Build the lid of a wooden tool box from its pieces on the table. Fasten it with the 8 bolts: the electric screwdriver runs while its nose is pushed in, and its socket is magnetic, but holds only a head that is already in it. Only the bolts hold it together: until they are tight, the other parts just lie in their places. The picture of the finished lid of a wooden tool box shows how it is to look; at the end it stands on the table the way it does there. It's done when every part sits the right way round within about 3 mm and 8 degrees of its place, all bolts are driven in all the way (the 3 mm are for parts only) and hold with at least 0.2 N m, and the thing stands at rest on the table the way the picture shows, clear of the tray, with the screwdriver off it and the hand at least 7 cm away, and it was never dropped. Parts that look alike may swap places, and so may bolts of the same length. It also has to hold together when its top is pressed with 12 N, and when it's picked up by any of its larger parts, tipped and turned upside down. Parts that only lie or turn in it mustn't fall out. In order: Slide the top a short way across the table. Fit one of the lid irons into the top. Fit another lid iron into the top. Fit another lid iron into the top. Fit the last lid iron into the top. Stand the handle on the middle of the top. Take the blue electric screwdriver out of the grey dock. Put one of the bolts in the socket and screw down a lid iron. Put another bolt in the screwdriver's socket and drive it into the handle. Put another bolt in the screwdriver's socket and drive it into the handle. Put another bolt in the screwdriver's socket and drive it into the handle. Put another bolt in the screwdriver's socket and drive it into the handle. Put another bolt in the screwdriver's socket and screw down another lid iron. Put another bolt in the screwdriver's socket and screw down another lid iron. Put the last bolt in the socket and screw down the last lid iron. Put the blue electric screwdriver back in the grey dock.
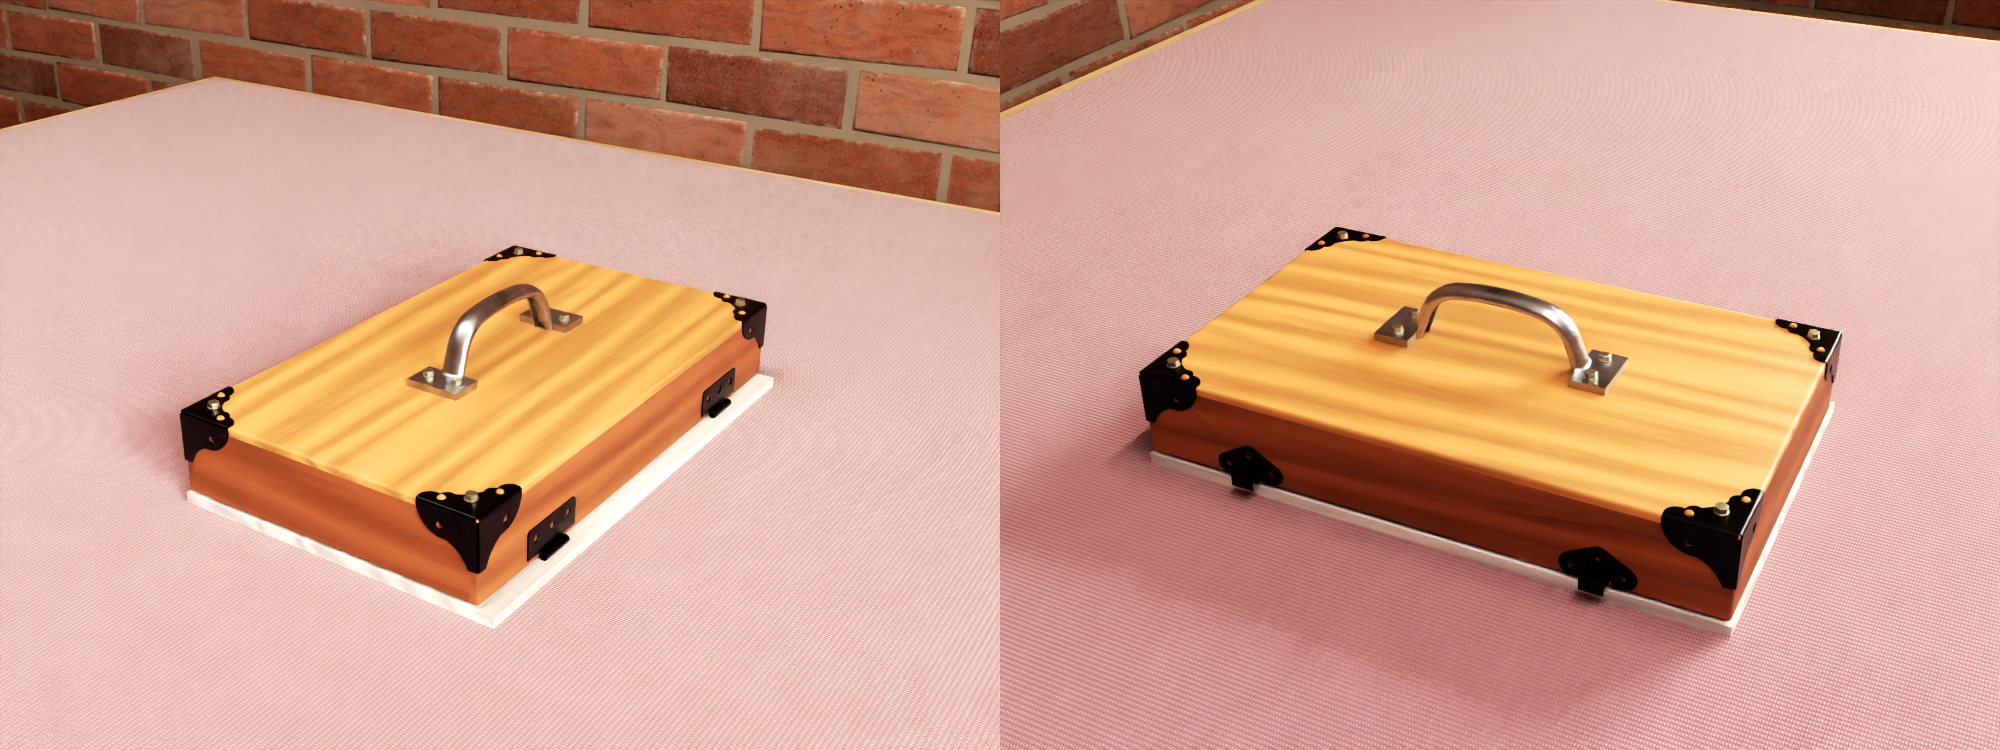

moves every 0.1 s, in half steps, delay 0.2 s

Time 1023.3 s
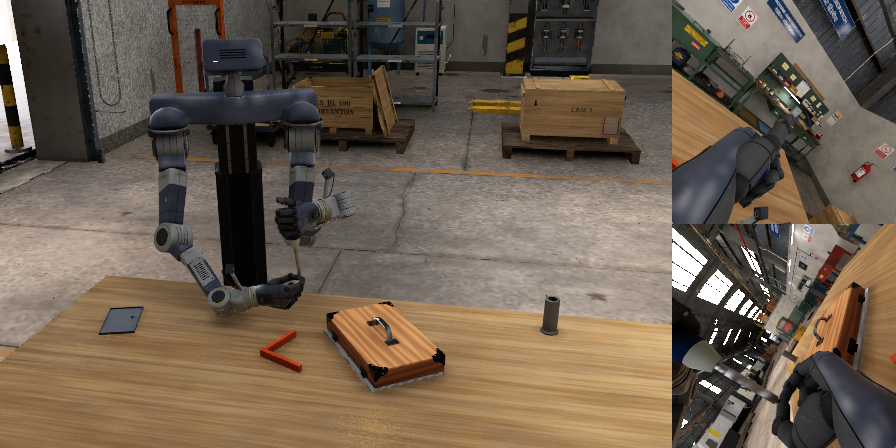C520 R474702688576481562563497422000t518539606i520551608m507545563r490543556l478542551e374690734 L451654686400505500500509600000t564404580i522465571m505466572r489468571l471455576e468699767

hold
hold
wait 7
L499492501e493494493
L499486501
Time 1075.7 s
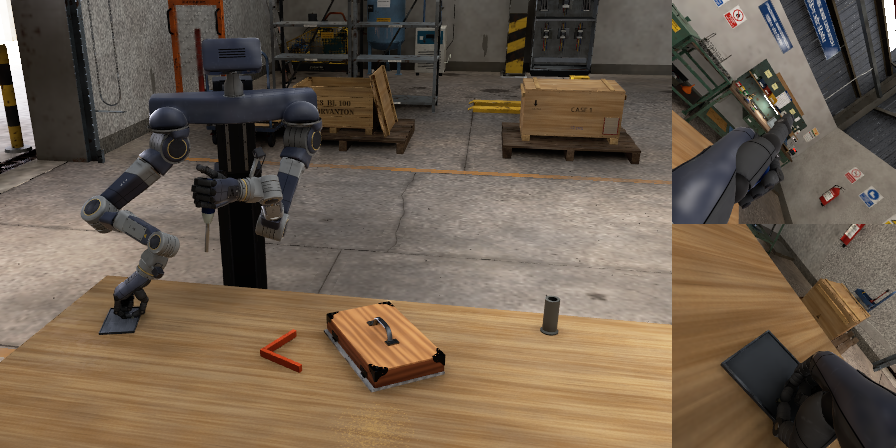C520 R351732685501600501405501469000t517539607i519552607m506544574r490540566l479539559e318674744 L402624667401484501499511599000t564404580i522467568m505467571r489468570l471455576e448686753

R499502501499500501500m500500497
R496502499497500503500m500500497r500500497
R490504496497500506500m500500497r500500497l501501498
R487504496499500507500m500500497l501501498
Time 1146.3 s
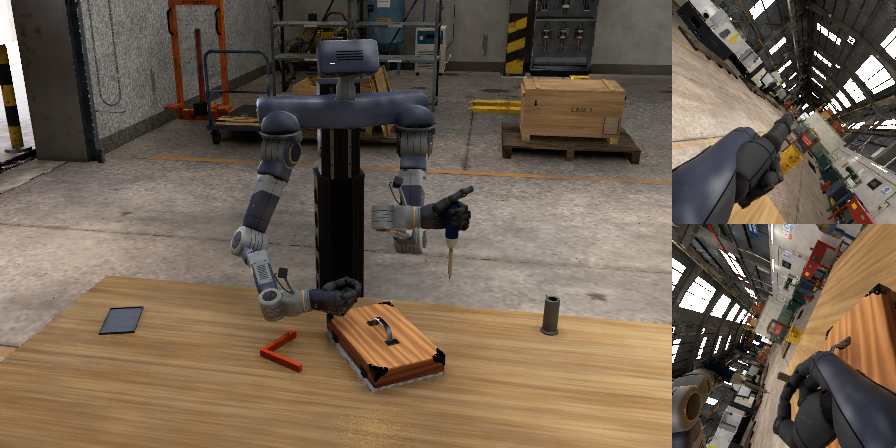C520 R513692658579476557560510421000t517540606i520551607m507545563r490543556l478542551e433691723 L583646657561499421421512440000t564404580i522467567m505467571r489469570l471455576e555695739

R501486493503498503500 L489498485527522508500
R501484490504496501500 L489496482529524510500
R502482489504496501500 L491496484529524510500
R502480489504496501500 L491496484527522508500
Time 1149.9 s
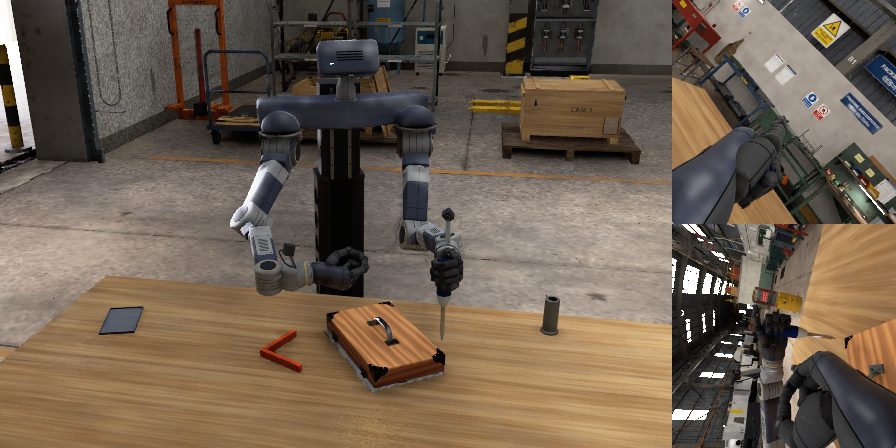C520 R514661634569469565572538442000t517540606i520551607m507545563r490543556l478542551e440662692 L548661601422495437437510577000t555400578i522468566m505467571r489469570l471455576e558688728

R501494501501500501500 L500518503
hold
R499496504500500500500
R499498504
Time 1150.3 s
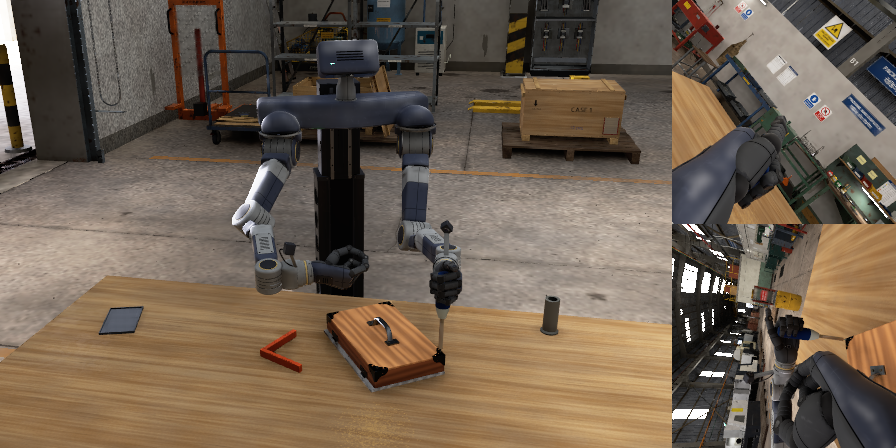C520 R514660633569469566572539443000t517540606i520551607m507545563r490543556l478542551e441660691 L548667601423495437437510577000t555400578i522468566m505467571r489469570l471455576e557688729

L500496503500500497500
hold
hold
hold
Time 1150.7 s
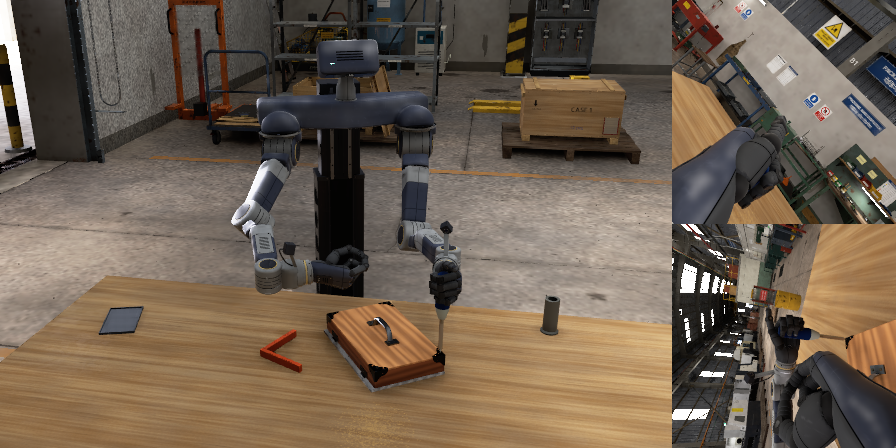C520 R514660633569469566572539443000t517540606i520551607m507545563r490543556l478542551e441660691 L548667601423495437437510577000t555400578i522468566m505467571r489469570l471455576e557688729

hold
hold
hold
hold
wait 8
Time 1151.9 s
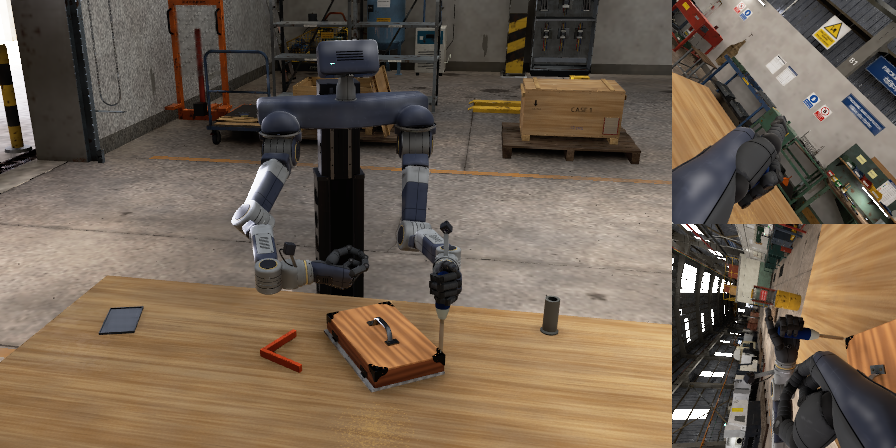C520 R514660633569469566572539443000t517540606i520551607m507545563r490543556l478542551e441660691 L548667601423495437437510577000t555400578i522468566m505467571r489469570l471455576e557688729

hold
hold
hold
hold
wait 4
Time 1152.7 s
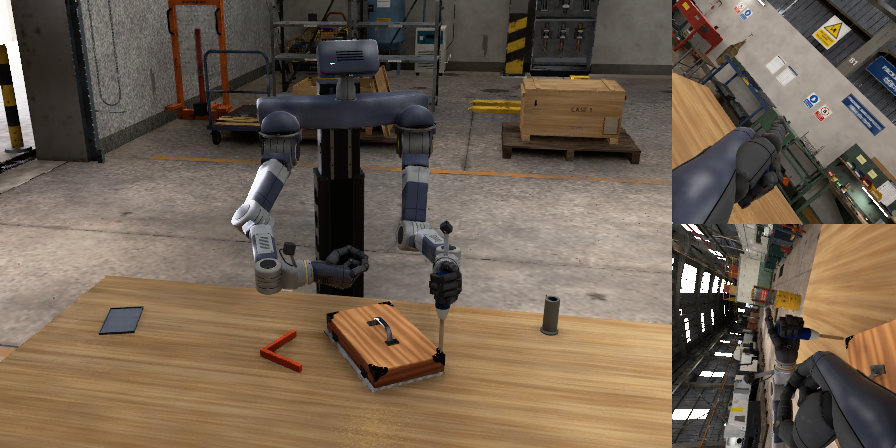C520 R514660633569469566572539443000t517540606i520551607m507545563r490543556l478542551e441660691 L548667601423495437437510577000t555400578i522468566m505467571r489469570l471455576e557688729

hold
hold
hold
hold
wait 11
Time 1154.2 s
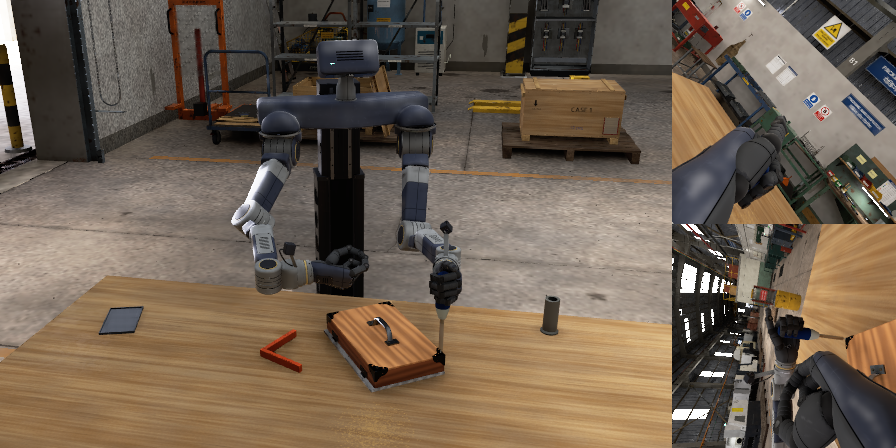C520 R514660633569469566572539443000t517540606i520551607m507545563r490543556l478542551e441660691 L548667601423495437437510577000t555400578i522468566m505467571r489469570l471455576e557688729

hold
hold
hold
hold
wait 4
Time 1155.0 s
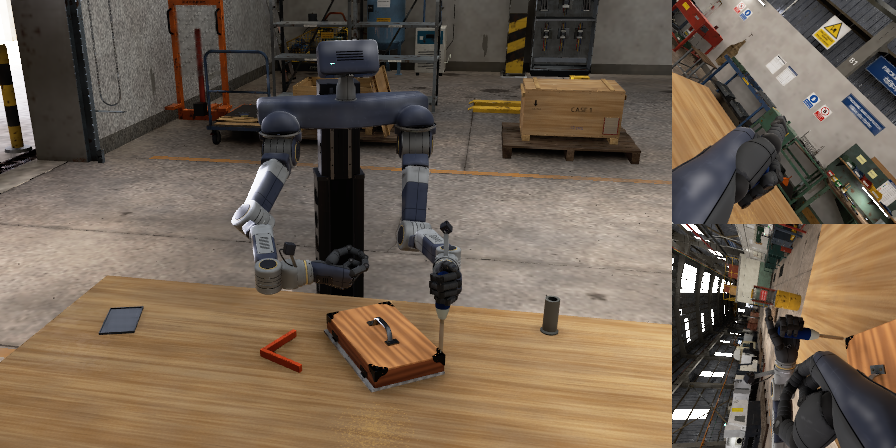C520 R514660633569469566572539443000t517540606i520551607m507545563r490543556l478542551e441660691 L548667601423495437437510577000t555400578i522468566m505467571r489469570l471455576e557688729

hold
L496498507
L492500512
L494502510
L497502506
L499502504
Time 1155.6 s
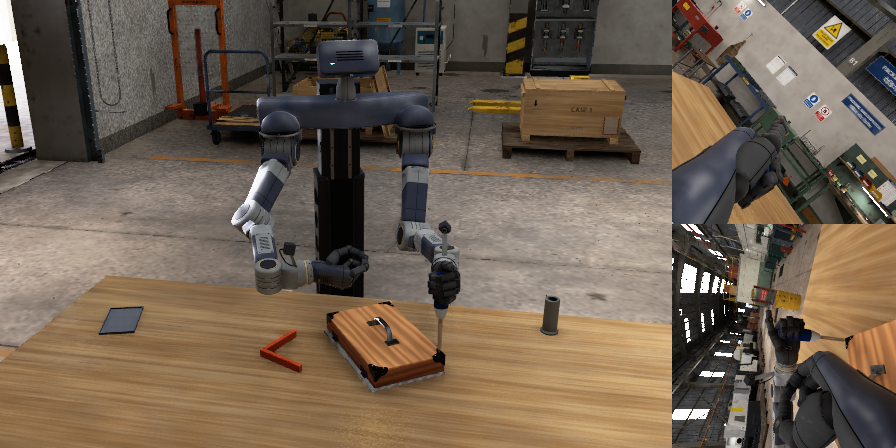C520 R514660633569469566572539443000t517540606i520551607m507545563r490543556l478542551e441660691 L547667602423495437437511577000t555400578i522468566m505467571r489469570l471455576e556689730

L500504503
hold
L500502503
hold
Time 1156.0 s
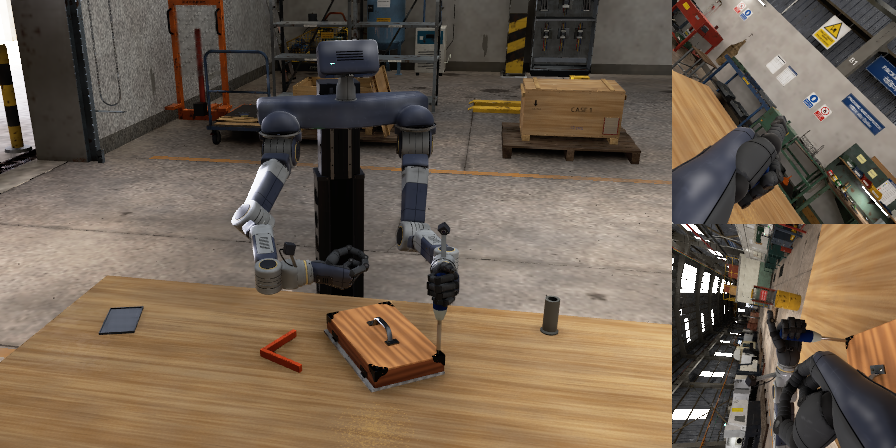C520 R514660633569469566572539443000t517540606i520551607m507545563r490543556l478542551e441660691 L547668602423495437437510577000t555400578i522468566m505467571r489469570l471455576e556689730

L500502503
hold
hold
hold
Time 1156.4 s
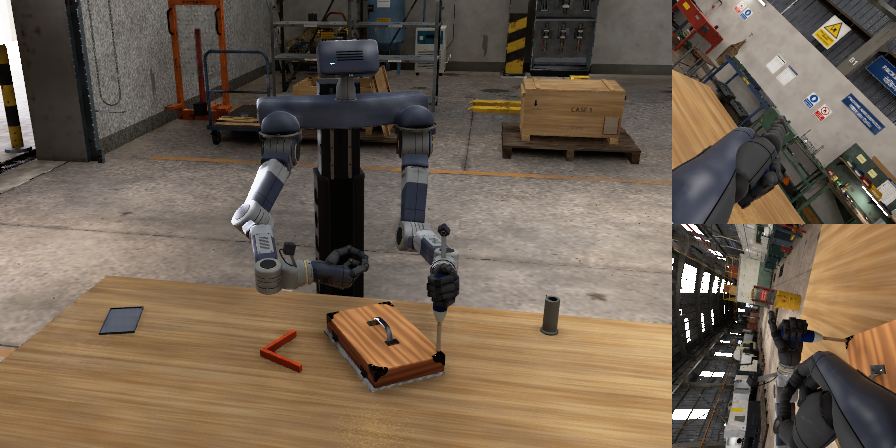C520 R514660633569469566572539443000t517540606i520551607m507545563r490543556l478542551e441660691 L547669602423495437437510577000t555400578i522468566m505467571r489469570l471455576e556689731

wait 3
L500500503
L500504503
L500506503
L500508503
hold
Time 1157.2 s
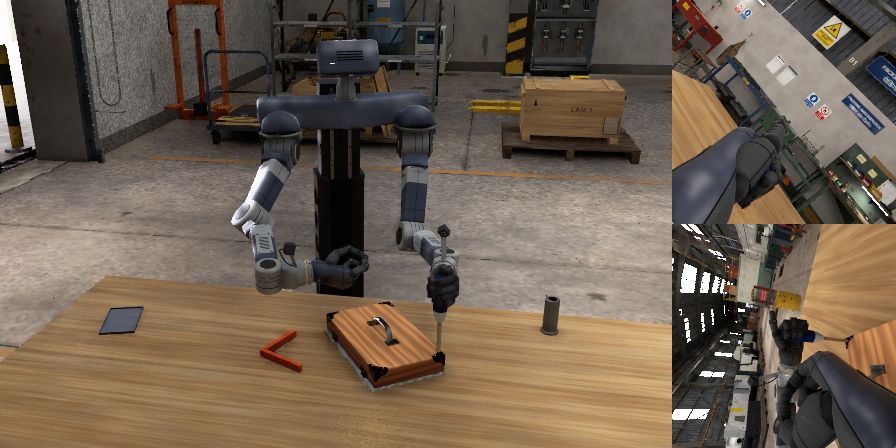C520 R514660633569469566572539443000t517540606i520551607m507545563r490543556l478542551e441660691 L547670602423495437437511577000t555400578i522468566m505467571r489469570l471455576e556689731

L501508501
L501510501
hold
hold
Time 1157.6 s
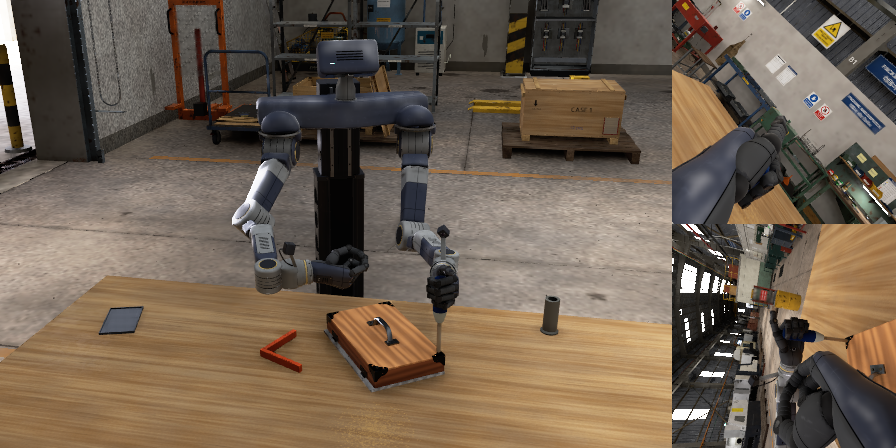C520 R514660633569469566572539443000t517540606i520551607m507545563r490543556l478542551e441660691 L547670602423496437437511577000t555400578i522468566m505467571r489469570l471455576e556689730

L502508504
hold
L503510503
hold
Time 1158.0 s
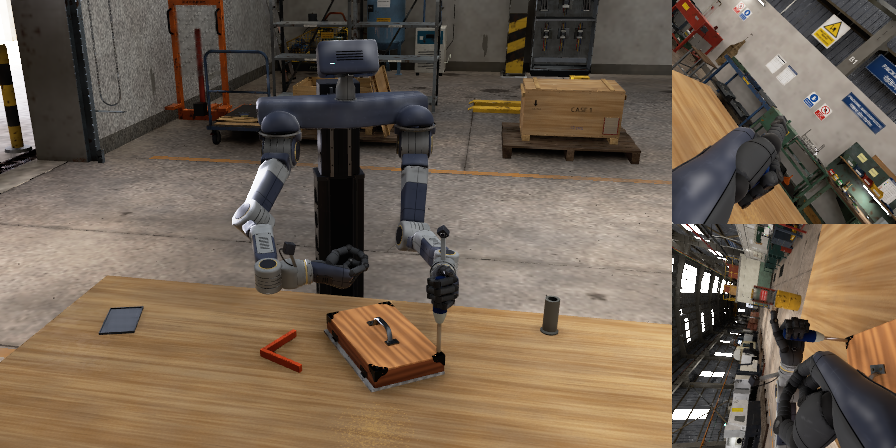C520 R514660633569469566572539443000t517540606i520551607m507545563r490543556l478542551e441660691 L547670602423496437437511577000t555400578i522468566m505467571r489469570l471455576e556689730

hold
hold
L502510504
hold
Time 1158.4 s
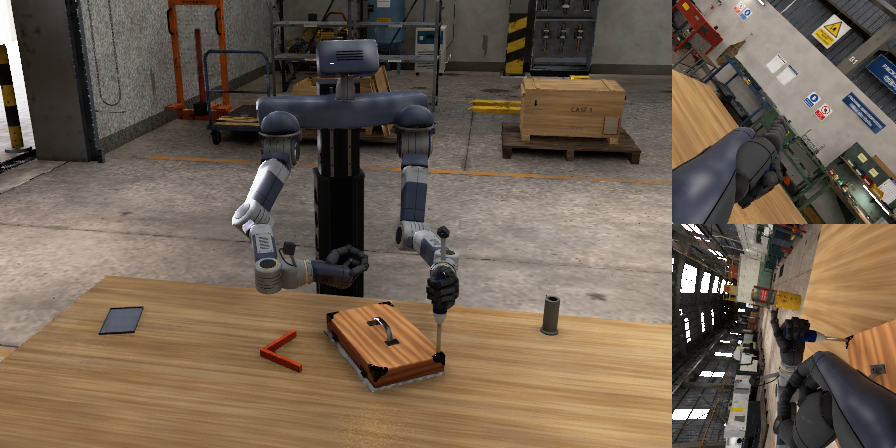C520 R514660633569469566572539443000t517540606i520551607m507545563r490543556l478542551e442660691 L547671602423496437437511577000t555400578i522468566m505467571r489469570l471455576e556689730

hold
hold
hold
hold
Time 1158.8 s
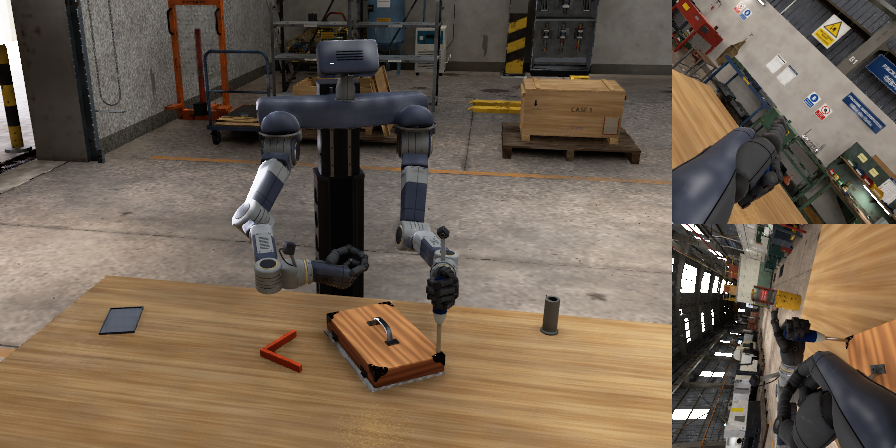C520 R514660633569469566572539443000t517540606i520551607m507545563r490543556l478542551e442660691 L547671602423496437437511577000t555400578i522468566m505467571r489469570l471455576e556689730

L503510503
hold
hold
L503510505
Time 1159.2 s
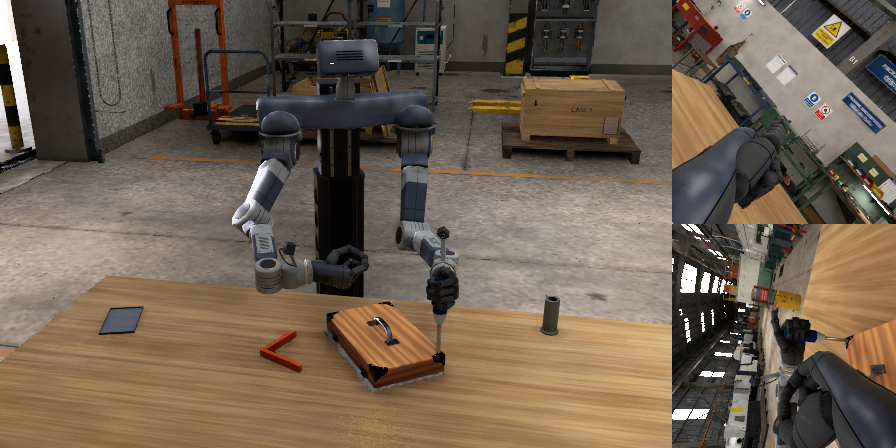C520 R514660633569469566572539443000t517540606i520551607m507545563r490543556l478542551e442660691 L547671602423496437437511577000t555400578i522468566m505467571r489469570l471455576e556689730

hold
hold
hold
L503508503
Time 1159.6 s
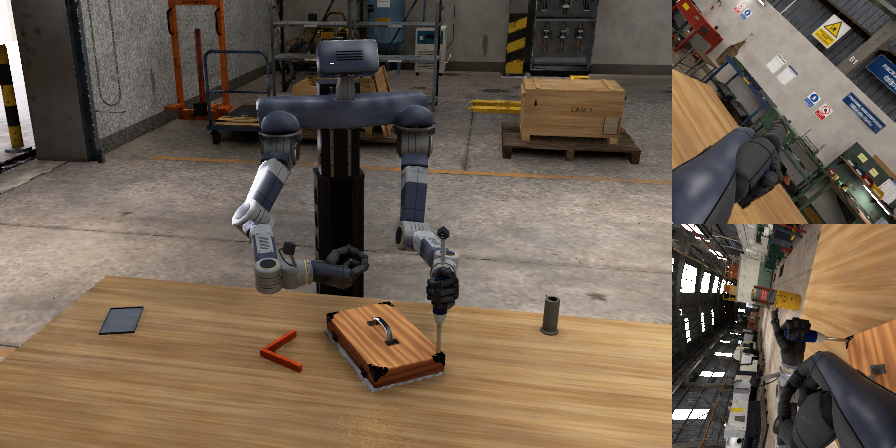C520 R514660633569469566572539443000t517540606i520551607m507545563r490543556l478542551e442660691 L547671602423496437437511577000t555400578i523468566m505467571r489469570l471455576e556689730

hold
hold
hold
hold
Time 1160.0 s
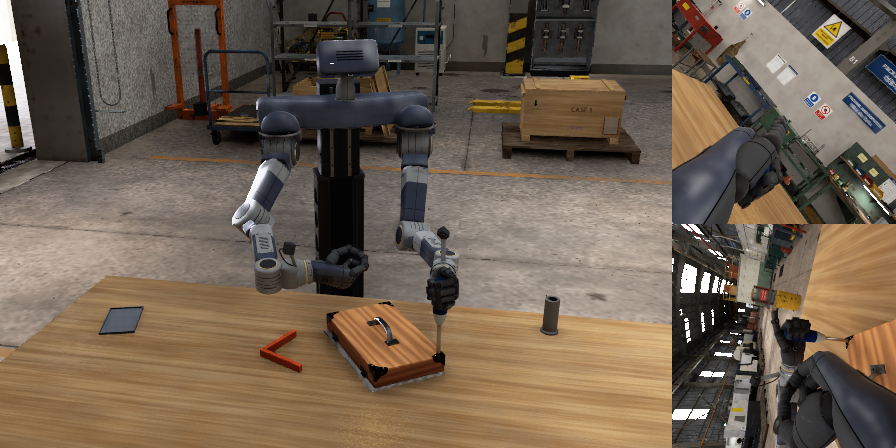C520 R514660633569469566572539443000t517540606i520551607m507545563r490543556l478542551e442660691 L547671602423496437437511577000t555400578i523468566m505467571r489469570l471455576e556689730

L502508504
hold
hold
hold
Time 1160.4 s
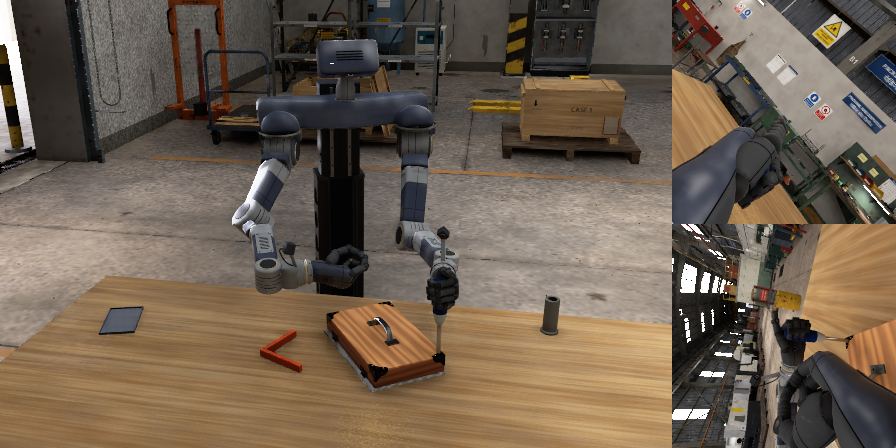C520 R514660633569469566572539443000t517540606i520551607m507545563r490543556l478542551e441660691 L547671602423496437437511577000t555400578i523468566m505467571r489469570l471455576e556689730

hold
hold
L502510504
hold
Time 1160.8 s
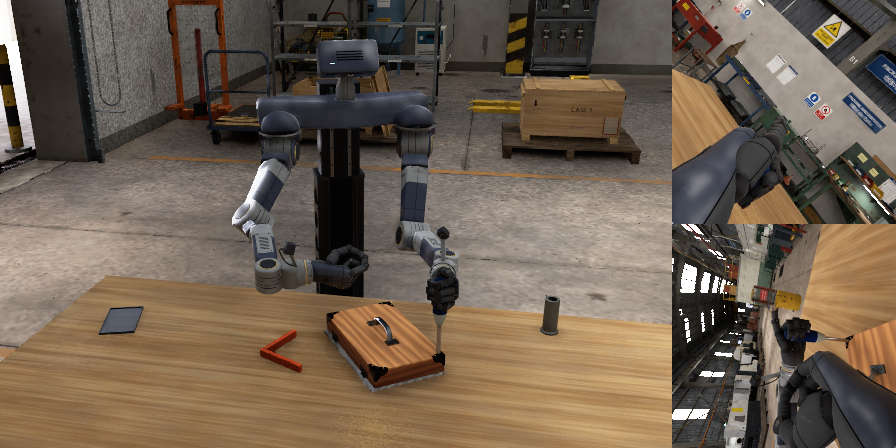C520 R514660633569469566572539443000t517540606i520551607m507545563r490543556l478542551e441660691 L547671602423496437437511577000t555400578i523468566m505467571r489469570l471455576e556689730

hold
hold
hold
hold
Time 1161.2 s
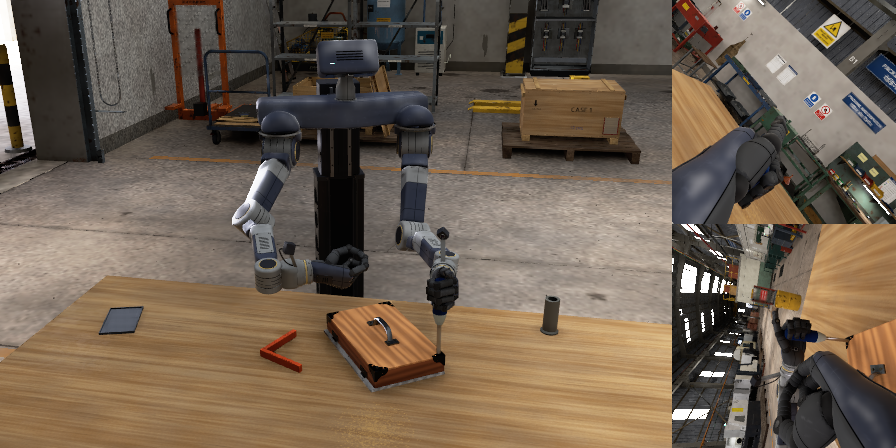C520 R514660633569469566572539443000t517540606i520551607m507545563r490543556l478542551e441660691 L547671602423496437437511577000t555400578i523468566m505467571r489469570l471455576e556689730

hold
hold
hold
L502508504e468490493
